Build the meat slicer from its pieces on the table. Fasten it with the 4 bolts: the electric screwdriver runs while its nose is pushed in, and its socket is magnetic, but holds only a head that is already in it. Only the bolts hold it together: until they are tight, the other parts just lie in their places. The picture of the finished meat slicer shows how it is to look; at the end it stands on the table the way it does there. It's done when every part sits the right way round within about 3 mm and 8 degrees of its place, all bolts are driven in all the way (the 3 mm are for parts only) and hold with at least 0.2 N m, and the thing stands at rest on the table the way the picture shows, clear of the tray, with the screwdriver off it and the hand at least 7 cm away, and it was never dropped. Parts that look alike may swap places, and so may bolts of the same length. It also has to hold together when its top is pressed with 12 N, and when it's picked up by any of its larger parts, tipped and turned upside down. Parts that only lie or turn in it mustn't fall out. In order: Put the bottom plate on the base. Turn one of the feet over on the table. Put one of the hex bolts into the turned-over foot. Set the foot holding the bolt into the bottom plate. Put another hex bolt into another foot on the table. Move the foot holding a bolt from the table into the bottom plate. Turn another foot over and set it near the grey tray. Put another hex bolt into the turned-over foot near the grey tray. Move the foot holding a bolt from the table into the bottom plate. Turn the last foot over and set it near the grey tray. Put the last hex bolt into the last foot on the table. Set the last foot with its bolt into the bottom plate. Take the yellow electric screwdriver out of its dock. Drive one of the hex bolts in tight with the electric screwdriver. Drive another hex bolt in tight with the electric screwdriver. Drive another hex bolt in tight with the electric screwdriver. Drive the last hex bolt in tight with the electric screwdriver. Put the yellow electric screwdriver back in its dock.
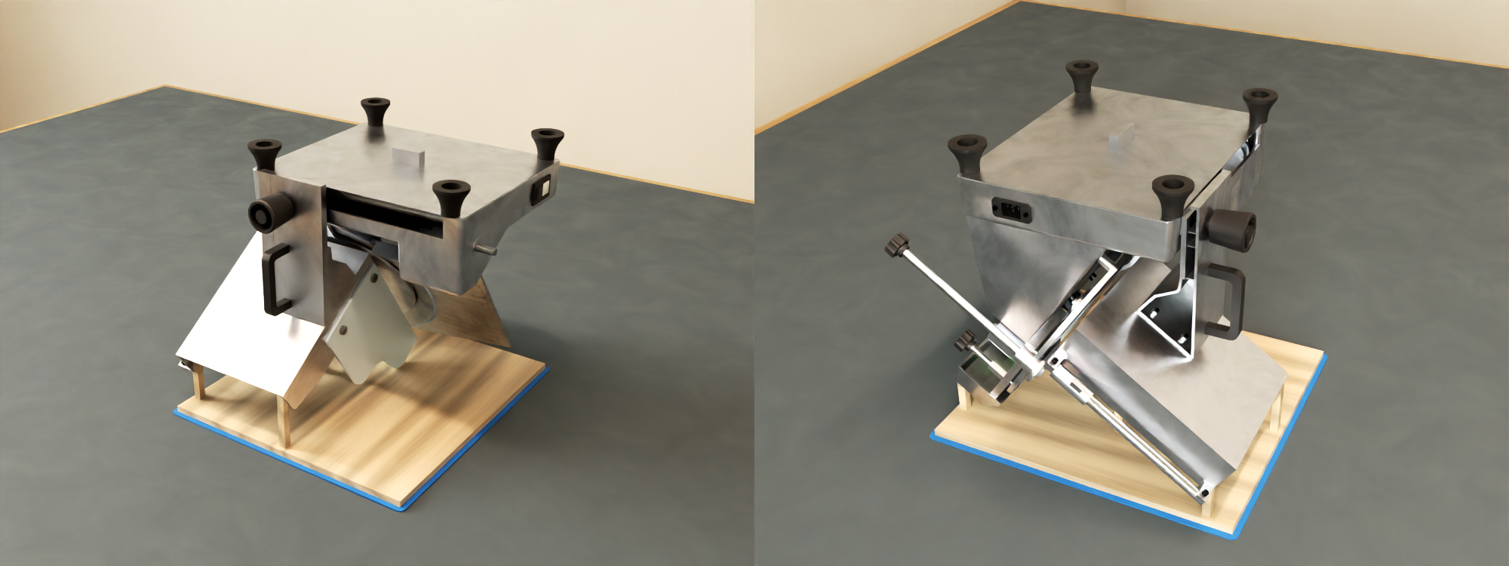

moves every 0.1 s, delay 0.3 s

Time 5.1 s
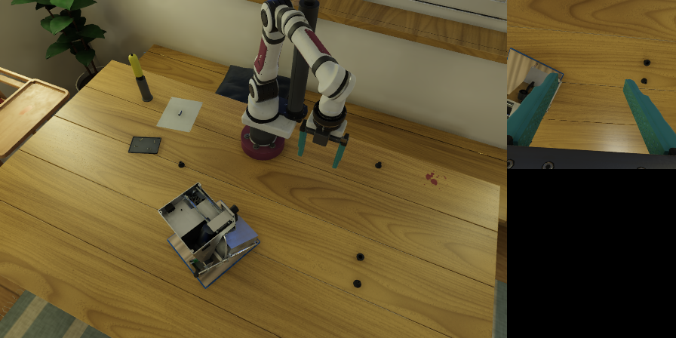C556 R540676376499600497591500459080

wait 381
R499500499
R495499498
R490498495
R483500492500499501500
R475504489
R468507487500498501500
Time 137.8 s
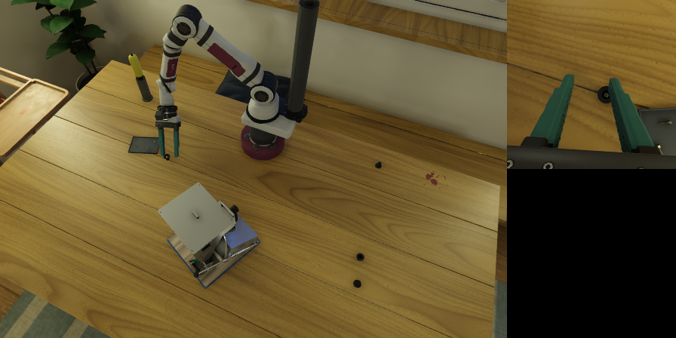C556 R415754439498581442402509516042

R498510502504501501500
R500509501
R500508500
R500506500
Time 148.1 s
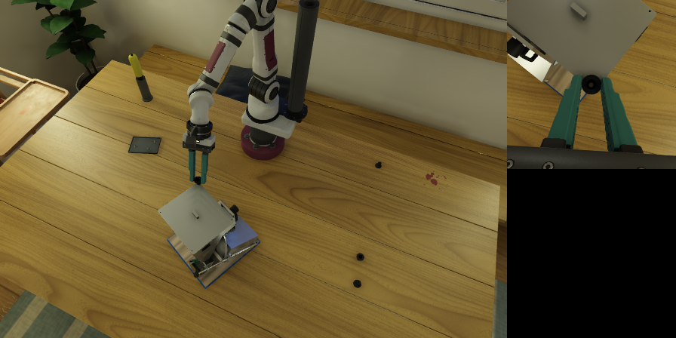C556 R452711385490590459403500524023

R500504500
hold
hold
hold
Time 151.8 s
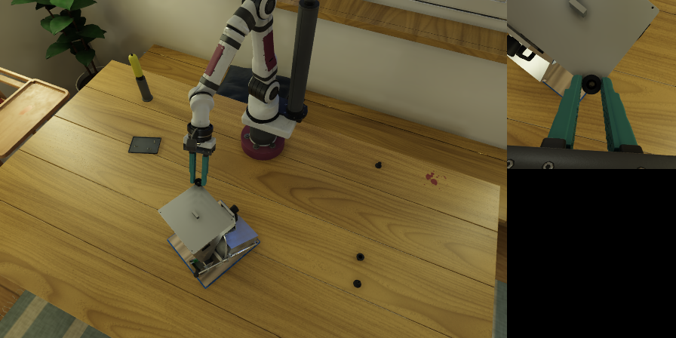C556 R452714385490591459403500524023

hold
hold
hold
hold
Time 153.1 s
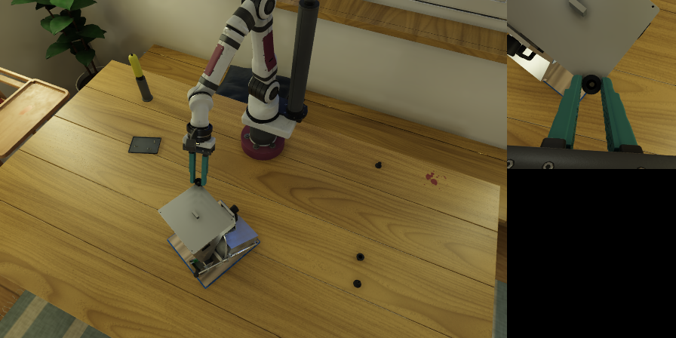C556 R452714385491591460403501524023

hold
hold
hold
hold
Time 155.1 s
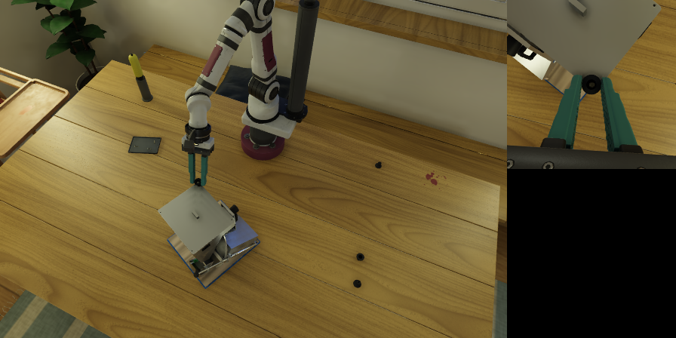C556 R452714385492592461403502524023

hold
hold
hold
hold
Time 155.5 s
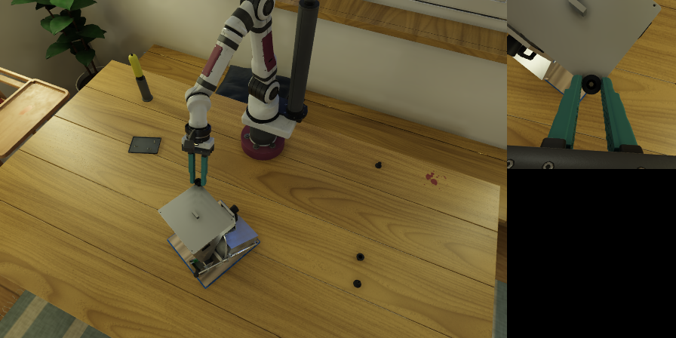C556 R452714385492592461403502524023

hold
hold
hold
hold
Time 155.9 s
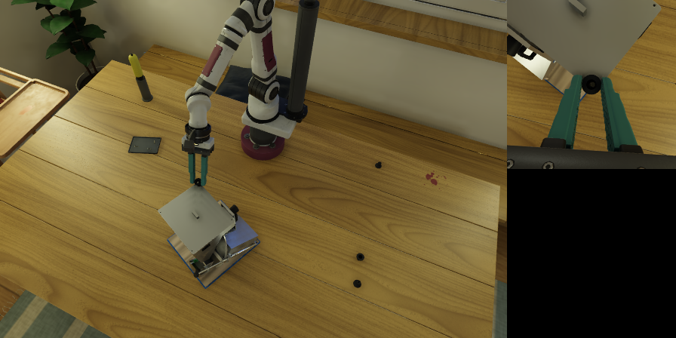C556 R452714385492592461403502524023

hold
hold
hold
hold
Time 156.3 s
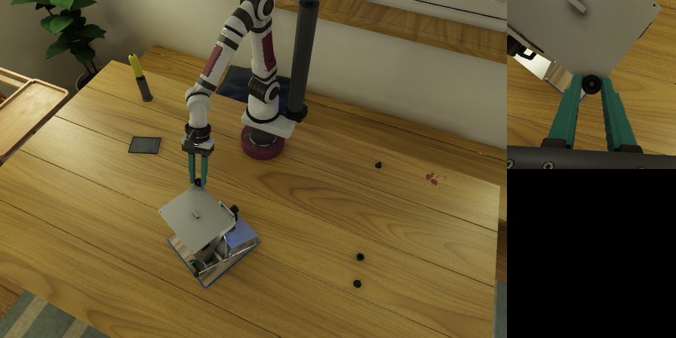C556 R452714385492592461403502524023

R500500500501500499500
hold
R500500500501500499500
hold
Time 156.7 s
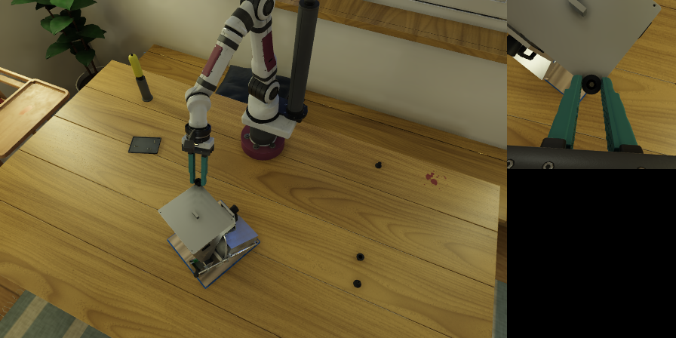C556 R452714385493592461403502524023

hold
hold
hold
hold
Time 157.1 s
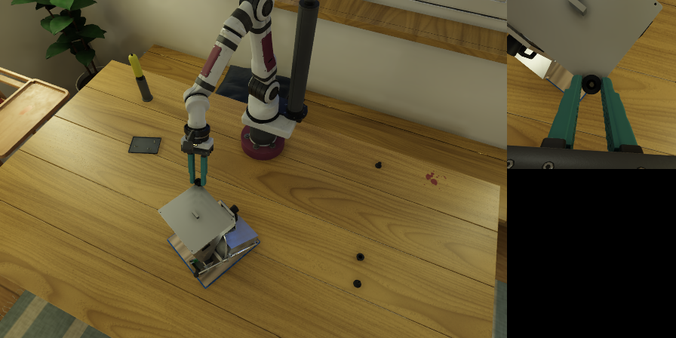C556 R452714385494593463403503524023

hold
hold
hold
hold
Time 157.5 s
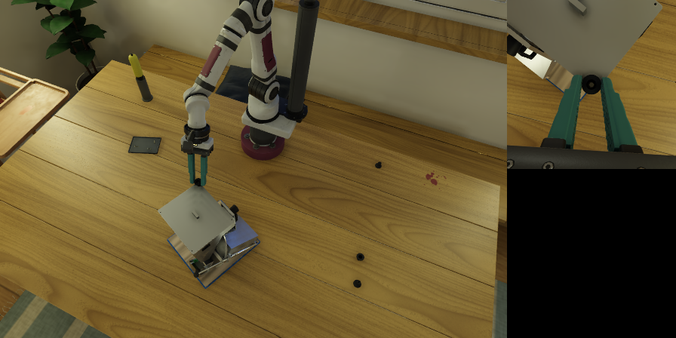C556 R452714385494593463403503524023

hold
hold
hold
hold
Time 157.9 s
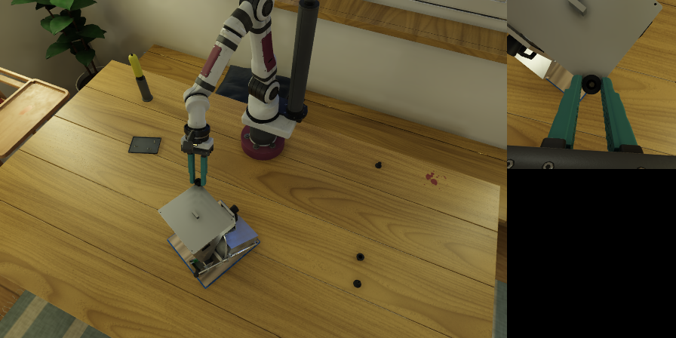C556 R452714385494593463403503524023

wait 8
R500500500500500499500
hold
R500500500501500499500
R500500500501500499500
hold
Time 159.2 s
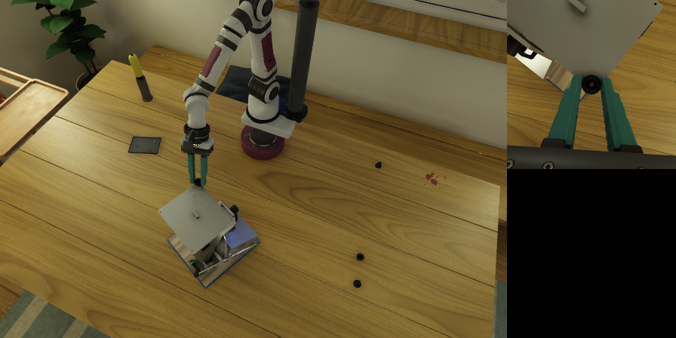C556 R452714385494593463403504524023

hold
hold
hold
hold
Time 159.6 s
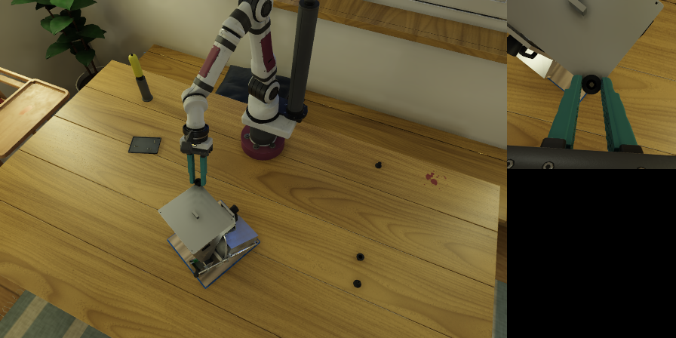C556 R452714385495593463403505524023

hold
R500500500500500500504
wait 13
R500500500500500500514
R500500500500500500513
hold
hold
hold
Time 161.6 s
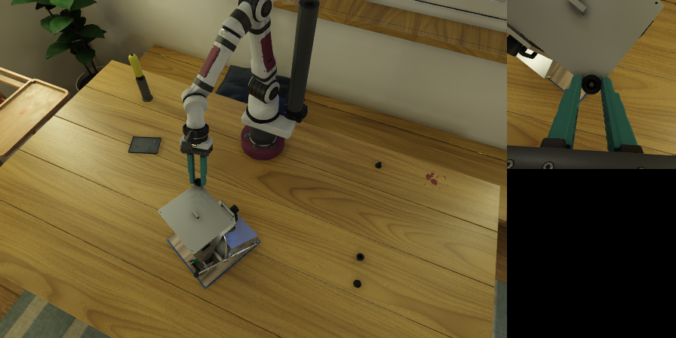C556 R452714385495593463403505524024

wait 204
R500498500
R500494500
R500491500
R500488500
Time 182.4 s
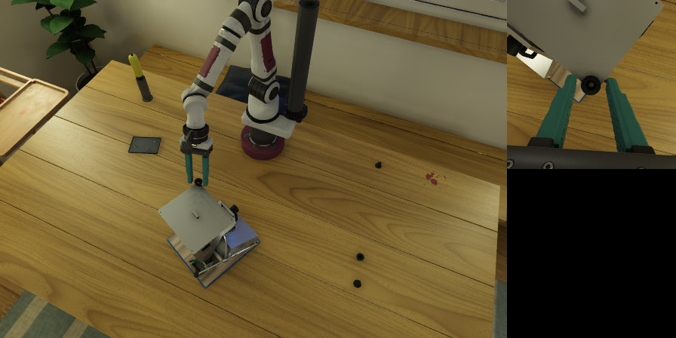C556 R452714385495593463403505524036

R495488501501502499500
R486489502502505498500
R475494503502508498500
R466500506503511498500
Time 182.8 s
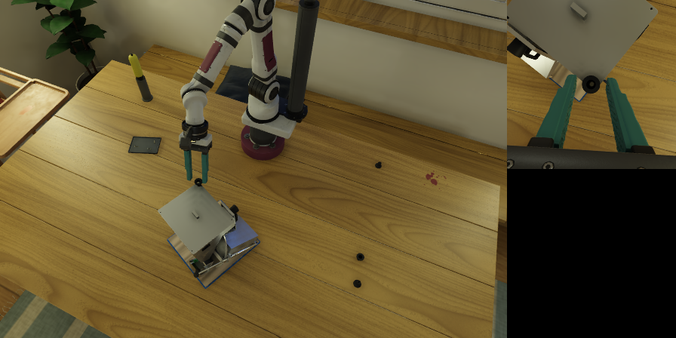C556 R452710385495593463403505524036

R459505510504513497477
R456509513505515497500
R456511516505516497500
R457514519504516497500
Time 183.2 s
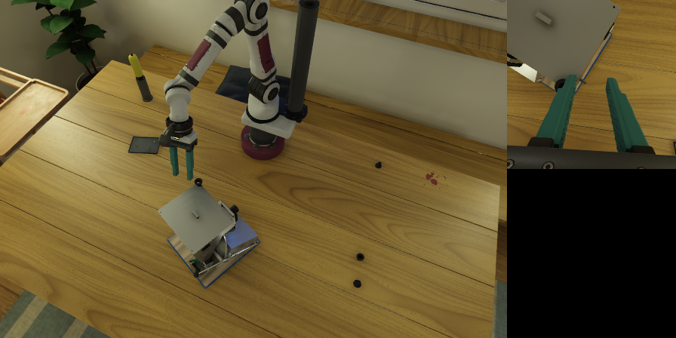C556 R440707388495595468408507537036

R458516521504515498500
R459517523505515498500
R461518525504515498500
R463519527504515498500
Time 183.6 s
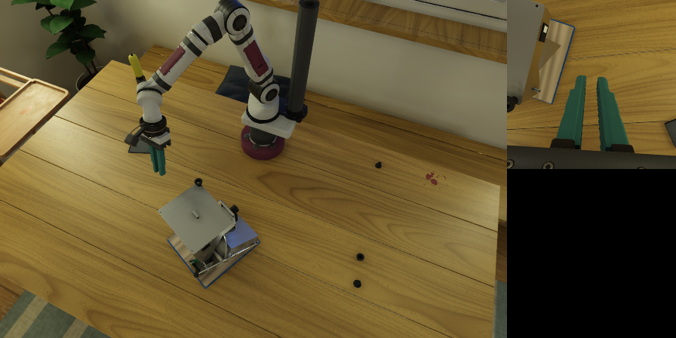C556 R421713396495597476419510558013

R466520529504514498500
R468521530504514498500
R469522532504514498500
R471522534504514498500
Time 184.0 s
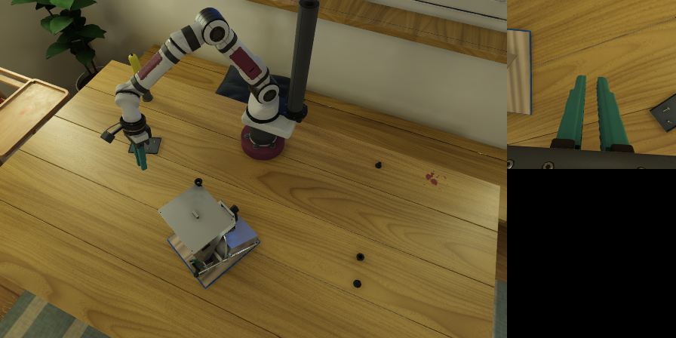C556 R407719406495598482432510573013

R474523536504514498500
R475524536504514497500
R477525536504513497500
R481525537504513498500
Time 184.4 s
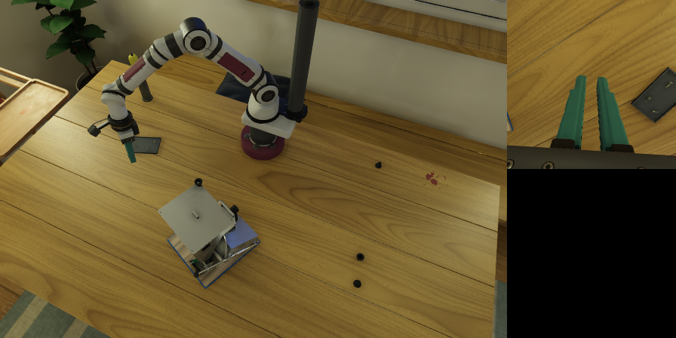C556 R394729420497599488449508586013

R484526537503513498500
R485528538503513498500
R488527536504512498500
R491526532504510498500
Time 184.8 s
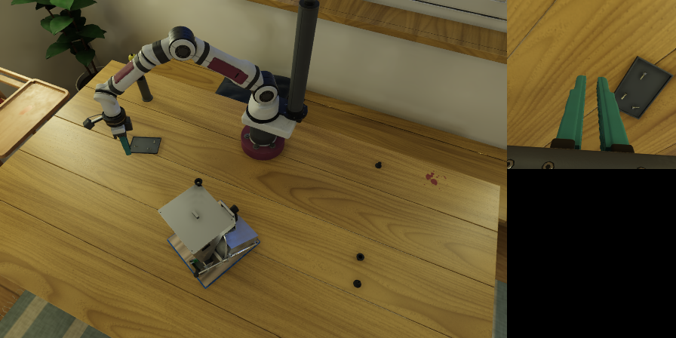C556 R385740438501600494471506595013

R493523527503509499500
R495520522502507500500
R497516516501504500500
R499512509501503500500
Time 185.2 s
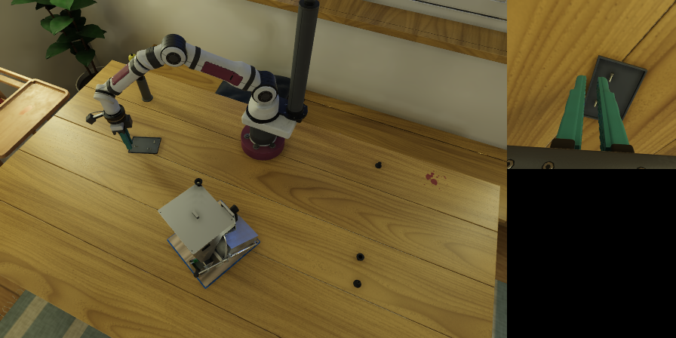C556 R381751451504600498486503599013

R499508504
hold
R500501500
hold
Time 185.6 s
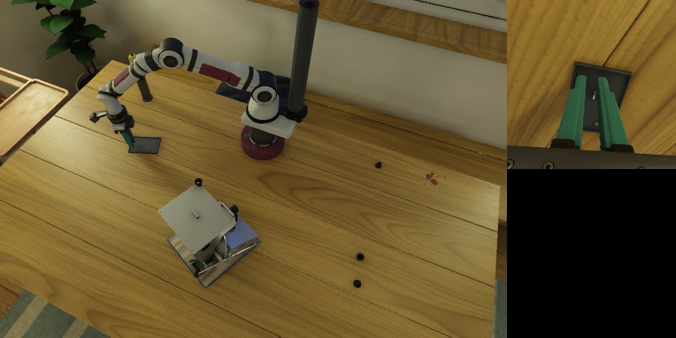C556 R380758458505600499494501600013

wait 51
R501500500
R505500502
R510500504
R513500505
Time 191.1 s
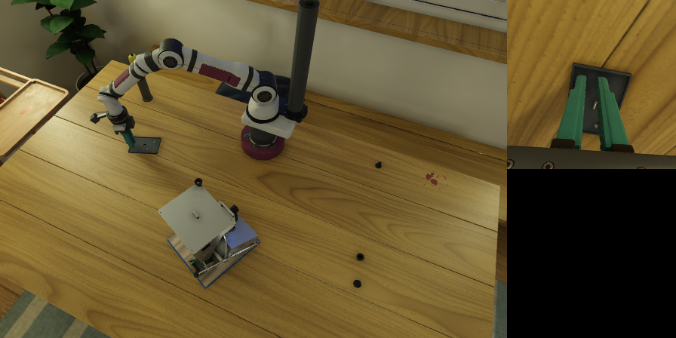C556 R379759458505600500494501600013

R513499505
R511500504500501499500
R508500503
hold
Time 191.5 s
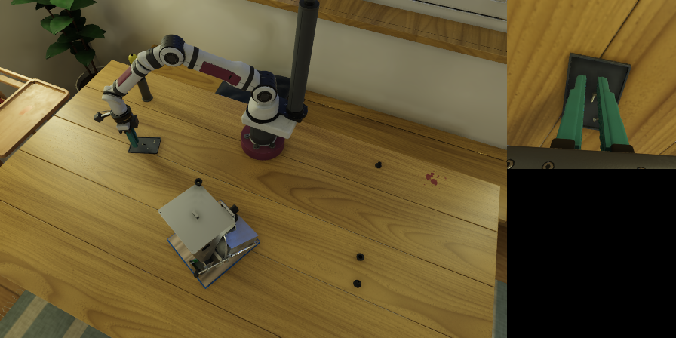C556 R383759460505600500494501600013

hold
hold
hold
hold
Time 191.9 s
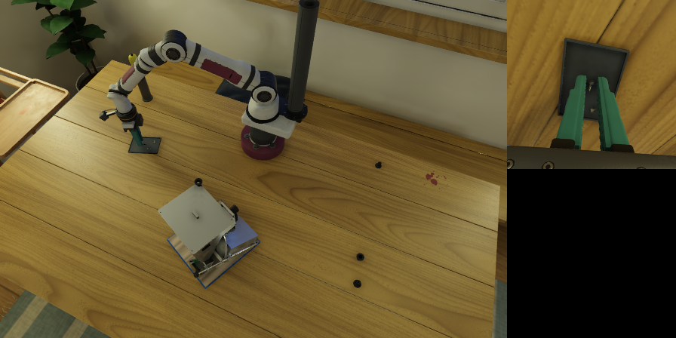C556 R387759461505600500495501600013

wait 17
R500501500500502500500
R500502500500504500500
R500503501500504500500
R500502501500503500500
hold
hold
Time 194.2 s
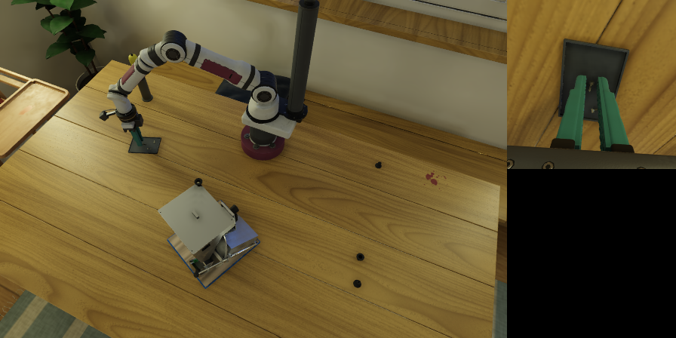C556 R387759461505600500498501600013

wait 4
R500501500
R500503500
R500505500
R500505500
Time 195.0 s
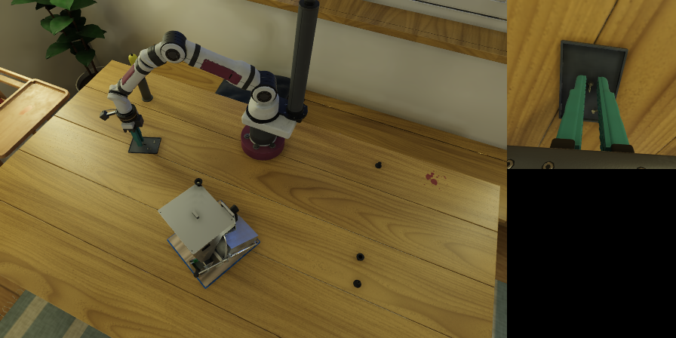C556 R387760461505600499501501600013

R500504500
R500503500
R500503500
R500503500
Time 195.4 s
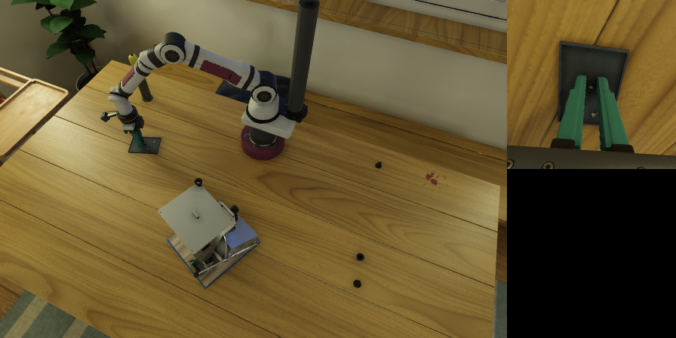C556 R387762461506600499501501600013

R500500500
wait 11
R500500500500500500487
hold
hold
hold
hold
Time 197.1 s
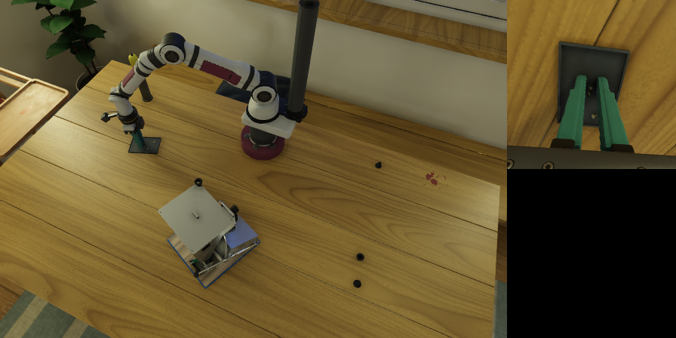C556 R387762461505600499501501600013

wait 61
R500498500
R500493500
R499486499
R497479499500499500500
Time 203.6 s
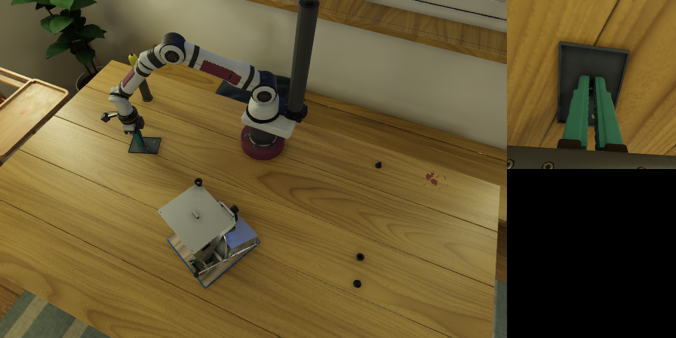C556 R387762461505600499501501600006

R495472497500498499500
R495465493500496499500
R497460487499494499500
R499459479497492498500
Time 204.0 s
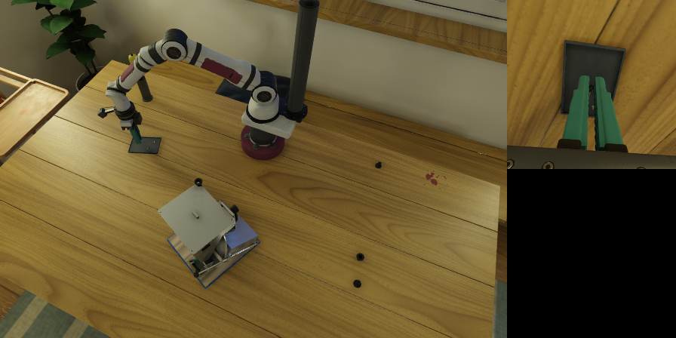C556 R386756461505600500500500600006

R502461471496490497500
R506464464495488497500
R509468459494486498500
R511473457493485498500
